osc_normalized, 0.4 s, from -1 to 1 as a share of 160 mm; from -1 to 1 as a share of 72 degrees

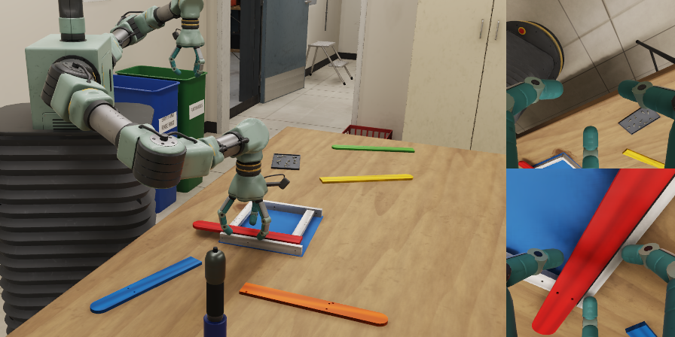R 461 -292 797, 1 2 -100, -41 -91 -2, 70, tips 0 -39 141, 39 22 144, -39 22 144. L 329 428 1049, 0 0 -100, 45 89 0, 64, tips 0 40 142, 35 -20 142, -35 -20 142. Base. Camera 321 -1583 1421, 11 93 -34, 99 -11 2

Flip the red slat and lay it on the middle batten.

[-0.004, -0.003, 0.060, 0.000, 0.000, 0.000, 0.08, 0.000, 0.000, 0.000, -0.042, -0.021, -0.018, 0.044, -0.020, -0.017, 0.002, -0.002, 0.000, 0.000, 0.000, 0.000, 0.11, 0.000, 0.000, 0.000, 0.000, 0.000, 0.000, 0.000, 0.000, 0.000, 0.000, 0.000, 0.000]
